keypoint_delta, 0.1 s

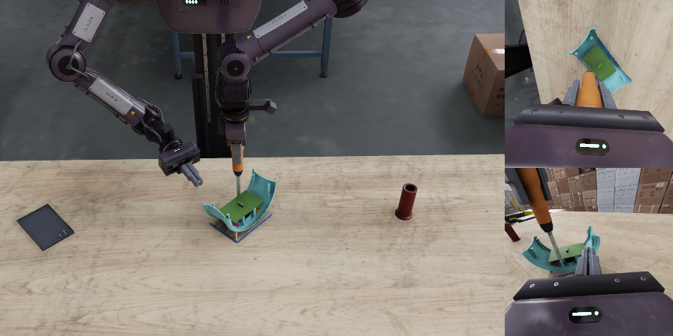R -151 1068 1158, 57 17 -80, -82 2 -58, 2. L -40 968 1153, 1 100 1, 1 1 -100, 35. Base. Camera 1176, 0 66 75, 100 0 0

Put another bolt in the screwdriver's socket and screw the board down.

R501500499499500499506499504 L500504501500499534501500464 B500500500
